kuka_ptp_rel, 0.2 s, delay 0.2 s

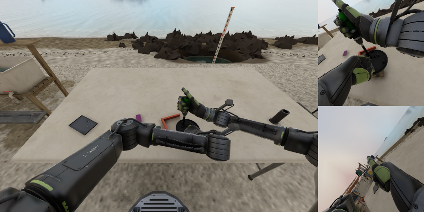R joints 65 55 -93 96 30 43 129, 457 -80 232, -34 93 15, 94 32 13, 0, tips 65 95 80, 22 45 80, 5 35 69, -11 32 67, -29 47 75. L joints 64 -16 -91 91 27 -112 130, 375 -177 81, 13 -22 -97, -87 -50 0, 0, tips 33 -78 94, 29 -110 122, 6 -41 64, -10 -38 59, -22 -38 55. Torso joints 374. Base. Head 0 45. Camera 104 -3 586, 71 0 -71, 0 -100 0

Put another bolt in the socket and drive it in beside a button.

R: PTP_REL {A1 -0.21, A2 -0.23, A3 0.02, A4 -0.21, A5 0.02, A6 0.04, A7 -0.19}
